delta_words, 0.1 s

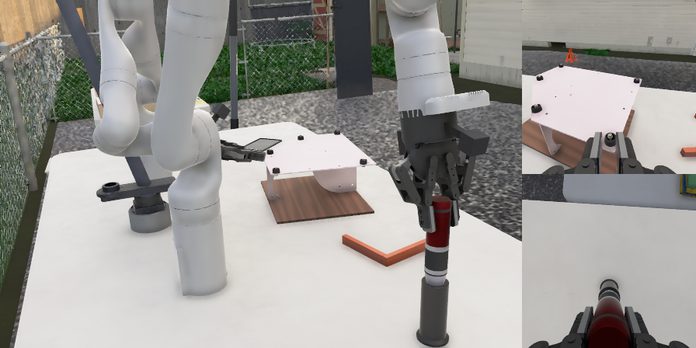R 232 300 676, 9 97 -21, -93 0 -37, 32. L -40 328 1112, 83 33 46, 49 -1 -87, 14. Camera 510, -2 32 95, 100 6 0

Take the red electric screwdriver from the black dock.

R left 1 up 13 close 10 L right 2 up 5 away 16 ccw 1 tipleft 3
